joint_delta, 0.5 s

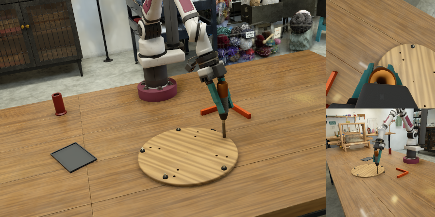R joints -9 31 104 13 27 -42, 479 110 128, 35 19 -92, 46 -89 -1, 33. Camera 1395 -280 634, -88 19 -45, 25 96 -10

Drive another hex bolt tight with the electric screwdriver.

R504469489464547513467
